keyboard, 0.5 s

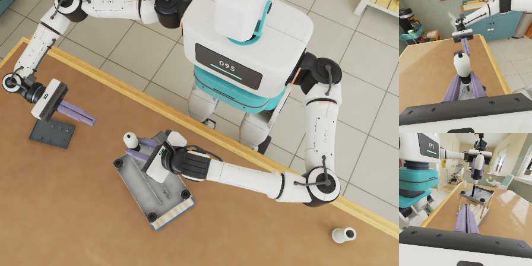R -340 1032 413, 89 23 -39, -41 0 -91, 2. L -184 952 303, -69 62 38, 49 0 87, 29. Base. Camera 1220, 0 94 34, 100 0 0

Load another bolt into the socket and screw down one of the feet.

R> d21 r11 s9 k2 l6 x2 L> a1 f1 x29
